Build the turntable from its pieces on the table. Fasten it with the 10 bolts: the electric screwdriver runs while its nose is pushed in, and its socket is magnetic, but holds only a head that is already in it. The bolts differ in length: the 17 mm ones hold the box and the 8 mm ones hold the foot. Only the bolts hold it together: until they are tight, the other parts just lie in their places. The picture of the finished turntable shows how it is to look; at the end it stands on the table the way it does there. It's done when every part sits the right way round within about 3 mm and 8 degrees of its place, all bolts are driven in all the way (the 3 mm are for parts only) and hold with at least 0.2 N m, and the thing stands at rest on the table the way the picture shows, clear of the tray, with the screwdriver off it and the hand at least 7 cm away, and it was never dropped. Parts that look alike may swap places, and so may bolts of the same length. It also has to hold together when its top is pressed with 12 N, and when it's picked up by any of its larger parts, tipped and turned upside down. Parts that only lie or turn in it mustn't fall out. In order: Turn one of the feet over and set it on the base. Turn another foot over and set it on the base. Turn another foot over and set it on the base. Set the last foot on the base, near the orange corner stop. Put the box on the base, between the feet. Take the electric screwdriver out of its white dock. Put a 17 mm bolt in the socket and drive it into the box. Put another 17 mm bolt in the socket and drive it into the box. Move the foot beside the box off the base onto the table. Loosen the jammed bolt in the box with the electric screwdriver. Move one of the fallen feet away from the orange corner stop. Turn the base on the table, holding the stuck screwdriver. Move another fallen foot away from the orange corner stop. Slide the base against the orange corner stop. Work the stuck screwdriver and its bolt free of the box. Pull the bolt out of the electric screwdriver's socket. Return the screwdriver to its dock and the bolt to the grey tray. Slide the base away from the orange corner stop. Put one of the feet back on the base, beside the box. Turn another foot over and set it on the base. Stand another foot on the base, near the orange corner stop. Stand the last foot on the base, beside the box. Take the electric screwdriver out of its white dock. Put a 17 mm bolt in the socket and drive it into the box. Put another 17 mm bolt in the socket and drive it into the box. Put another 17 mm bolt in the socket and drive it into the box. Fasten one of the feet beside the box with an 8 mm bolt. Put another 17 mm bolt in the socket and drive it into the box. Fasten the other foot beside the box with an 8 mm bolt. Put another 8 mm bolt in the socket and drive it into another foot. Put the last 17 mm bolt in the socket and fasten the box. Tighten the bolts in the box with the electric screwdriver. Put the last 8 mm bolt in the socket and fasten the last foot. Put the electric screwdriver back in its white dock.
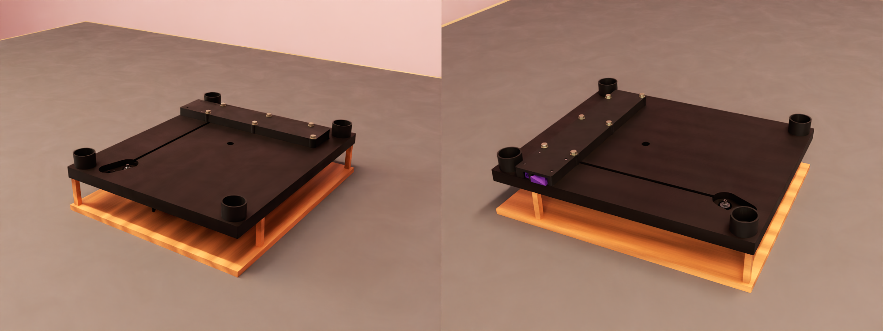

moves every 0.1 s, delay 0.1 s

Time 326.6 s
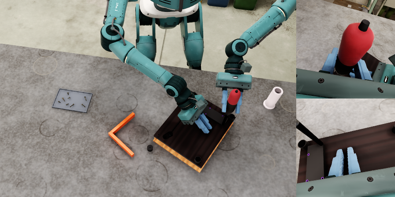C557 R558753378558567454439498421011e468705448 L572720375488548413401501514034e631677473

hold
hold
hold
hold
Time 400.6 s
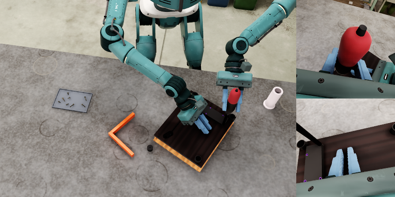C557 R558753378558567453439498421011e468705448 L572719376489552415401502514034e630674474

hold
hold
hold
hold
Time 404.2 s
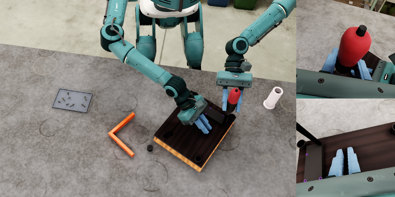C557 R558753378558567453439498421011e468705448 L572719376489552415401502514034e630675474

hold
hold
hold
hold
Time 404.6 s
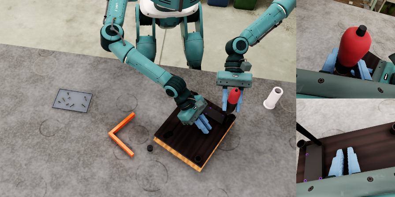C557 R558753378558567453439498421011e468705448 L572719376489552415401503514034e630675474

hold
hold
hold
hold
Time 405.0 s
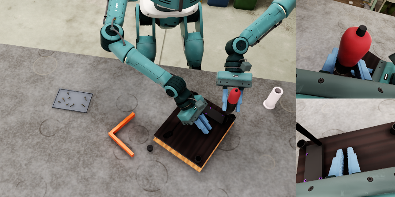C557 R558753378558567453439498421011e468705448 L572719376489552415401503514034e630674474

hold
hold
hold
hold
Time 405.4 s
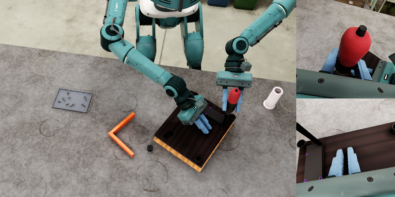C557 R558753378558567453439498421011e468705448 L572719376489552415401503514034e630674474

hold
R498519502
R498513502
R498506503
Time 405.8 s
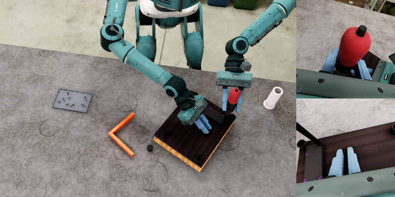C557 R558753378558567453439498421011e468705448 L572719376489552415401503514034e630674474

R498497502
R495489502
R481485508
R466488515500500500500
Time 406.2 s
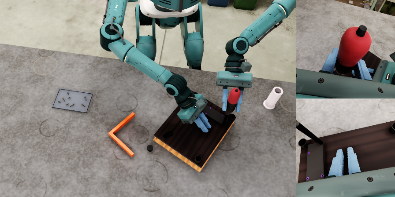C557 R556750379556570455439498421011e464701448 L572719376489552415401502514034e630674474

R457491519
R457495520
R464500516
R474506510
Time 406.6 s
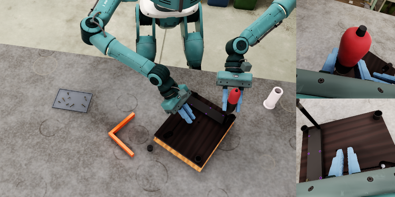C557 R538746387556569455439498421011e445699454 L572719376489552416401502514034e630674474

R492512502
R505515495e507504497
R507513495
R503508498
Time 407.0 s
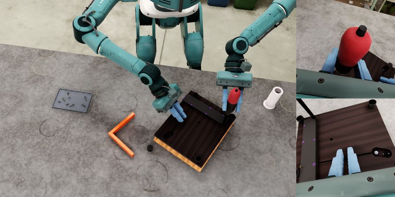C557 R535751388556570455439498421011e444700454 L572719376489552415401503514034e630674474

R500507500
R500507500
hold
hold
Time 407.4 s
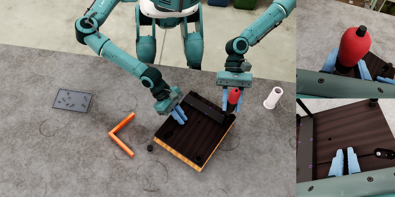C557 R536753387556569455439498421011e445701454 L572719376489552416401503514034e630674474

R499506500500500501500
hold
R499506501
hold
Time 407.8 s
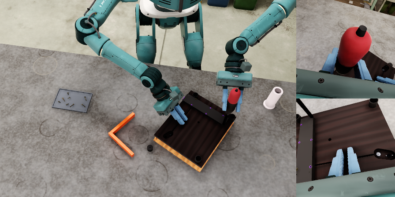C557 R536753387556569454439497421011e445702454 L572719376489552415401503514034e630674474

hold
hold
hold
hold
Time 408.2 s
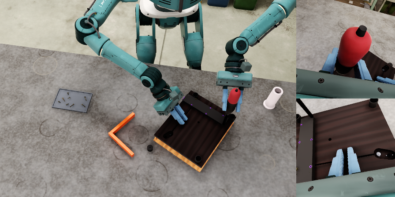C557 R536753387556569454439497421011e445702454 L572719376489552415401502514034e630675474

hold
hold
hold
hold
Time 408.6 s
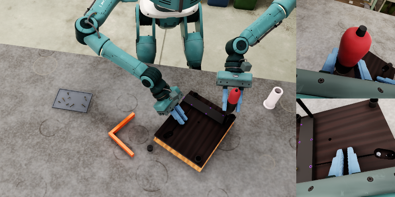C557 R536753387556569454439497421011e445702454 L572719376489552415401503514034e630675474

hold
hold
hold
hold
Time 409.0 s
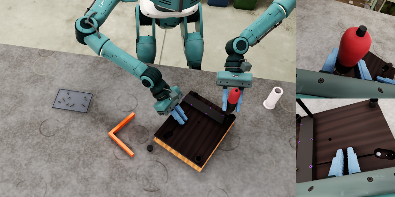C557 R536753387556569454439497421011e445702454 L572719376489552415401502514034e630675474

hold
hold
hold
hold
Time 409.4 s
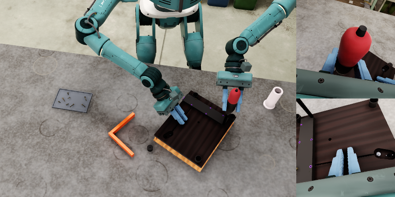C557 R536753387556569454439497421011e445702454 L572719376489552416401503514034e630675474

hold
hold
hold
hold
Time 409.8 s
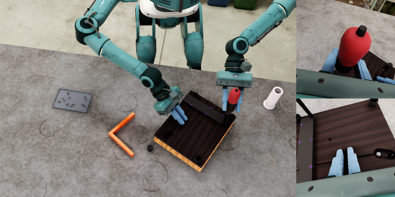C557 R536753387556569454439497421011e445702454 L572719376489552416401503514034e630674474

hold
hold
hold
hold
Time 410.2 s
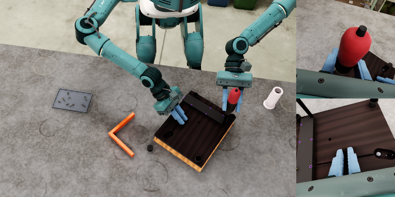C557 R536753387556569454439497421011e445702454 L572719376489552416401503514034e630675474

hold
hold
hold
hold
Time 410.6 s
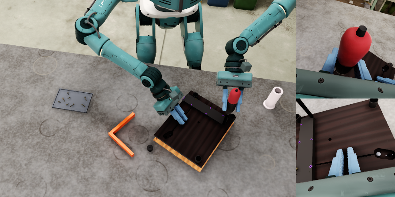C557 R536753387556569454439497421011e445702454 L572719376489552416401503514034e630674474

hold
hold
hold
hold
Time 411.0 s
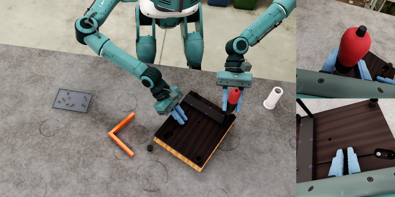C557 R536753387556569454439497421011e445702454 L572719376489552416401502514034e630675474

hold
hold
hold
hold
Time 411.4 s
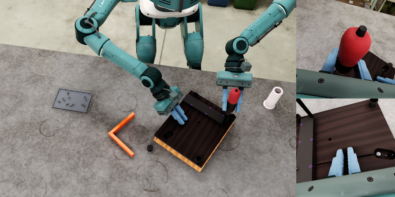C557 R536753387556569454439497421011e445702454 L572719376489552416401503514034e630674474

hold
hold
hold
hold
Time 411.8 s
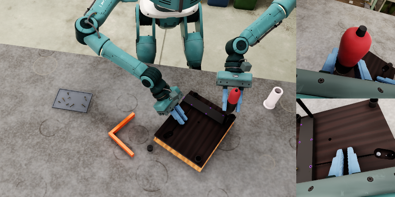C557 R536753387556569454439497421011e445702454 L572719376489552416401502514034e630675474

hold
hold
R500507500 L501501499
R500510500 L501500499
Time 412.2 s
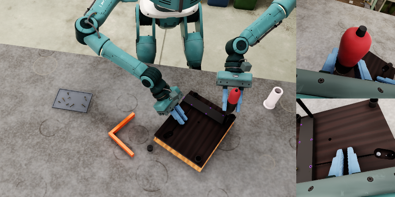C557 R536753387556569454439497421011e445702454 L572719376489553416401502514034e630674474

L502499499501500501500
R499511501 L503499499502500501500
L504499499
R498511501
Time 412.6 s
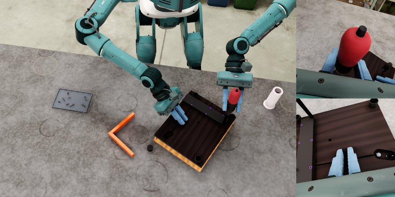C557 R536753387557568454439497421011e445702454 L572719376489553416401502515034e630674474

hold
hold
hold
hold
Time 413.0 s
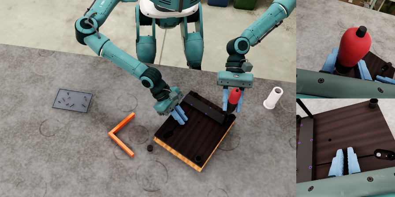C557 R536753387557568454439497421011e445702454 L573719376488553416401502515034e631674474

hold
hold
hold
L503498499
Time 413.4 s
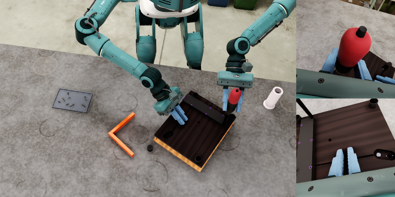C557 R536753387557568454439497421011e445702454 L573719376488554416401502515034e631674474

hold
hold
hold
hold
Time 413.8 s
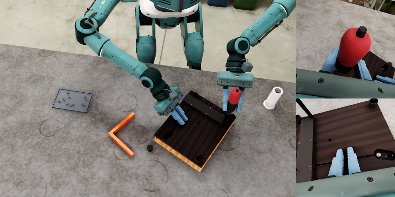C557 R536753387557568454439497421011e445702454 L573719376488554416401502515034e631674474

R499514501 L504498499
R499516501 L505497499500500501500
R499516502
L505497498500500501500
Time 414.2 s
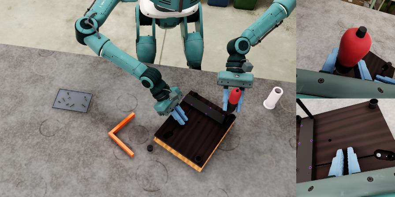C557 R536753387558567453439497421011e445702454 L573719376488554417401501515034e631674474

L505497498
L505497498500500501500
hold
hold
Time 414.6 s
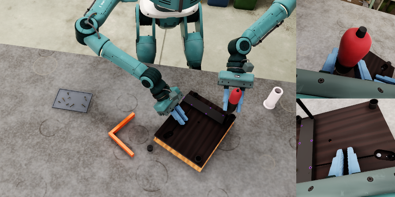C557 R536753387558567453439497421011e445702454 L573719376486554417401501517034e631675475

hold
hold
hold
hold
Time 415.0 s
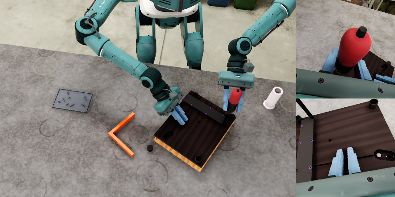C557 R536753387558567453439497421011e445702454 L573719376486554417401501517034e631675475

hold
hold
hold
R498517502 L506497498
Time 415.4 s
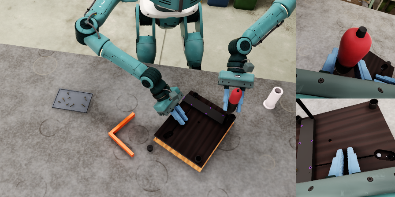C557 R536753387558567453439497421011e445702454 L573719376486554417401500517034e631675475

R498518502 L507497498
L508496497499499502500
hold
L508496497
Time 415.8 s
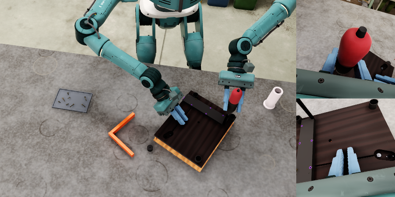C557 R536753387558567453439497421011e445702454 L573719376485554417401500517034e632675475

hold
hold
hold
hold
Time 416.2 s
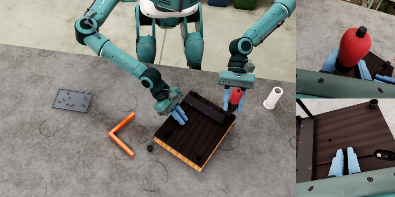C557 R536753387558567453439497421011e445702454 L573719376485554417401500517034e632675475

hold
hold
hold
hold
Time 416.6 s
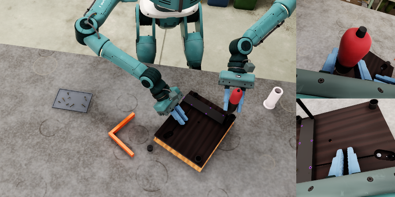C557 R536753387558567453439497421011e445702454 L573719376485554417402500517034e632675475

hold
hold
R498519502 L508496497
R498521501 L509496496499498502500
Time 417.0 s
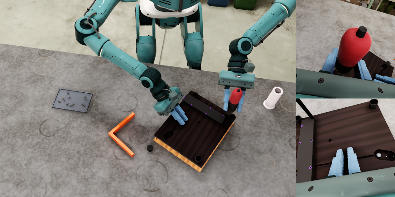C557 R536753387558567453439497421011e445702454 L573719376485553417401500517034e632675475

L510496496
L510496496
hold
L510496496
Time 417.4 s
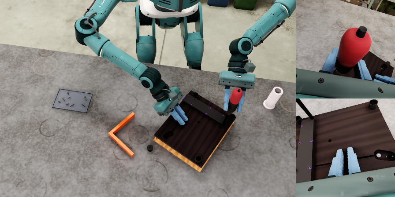C557 R536753387558566453439497421011e445703454 L573719376485553417401499517034e632675475

hold
hold
hold
hold
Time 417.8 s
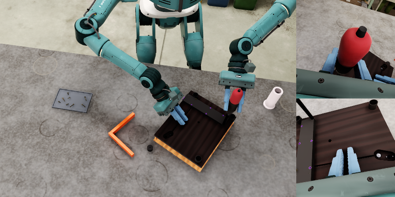C557 R536753387558566453439497421011e445703454 L573719376485553417401499517034e632675475

hold
hold
hold
hold
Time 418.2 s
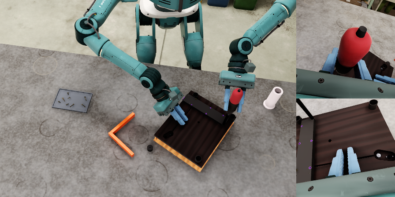C557 R536753387558566453439497421011e445703454 L573719376485553417401499517034e632675475

hold
R498522502
R498524502 L511497496498499502500
R498525502 L512497496
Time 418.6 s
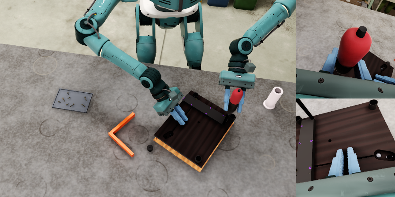C557 R536753387558566453439497421011e445703454 L573719376485553417401499517034e633676475

L513497495499498502500
R498525502 L514497495e505498503
hold
hold
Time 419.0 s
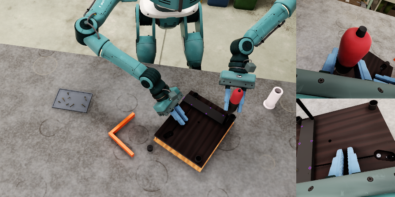C557 R536753387559566452439497421011e445702454 L574719376484553417402498518034e633675475

hold
hold
hold
hold
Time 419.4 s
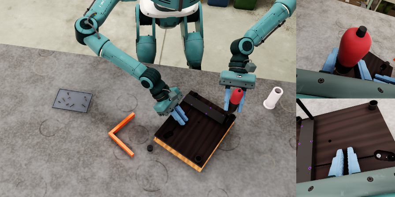C557 R536753387559565452439497421011e445702454 L574719376484553417402498518034e633675475

hold
hold
hold
hold
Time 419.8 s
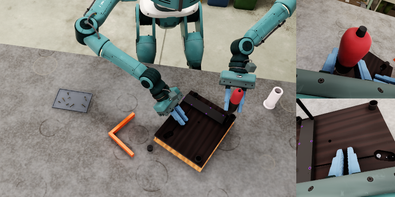C557 R536753387559565452439497421011e445702454 L574719376484553417402498518034e633675475

hold
R498527503 L514498495
R498528503 L515498495
L516498495
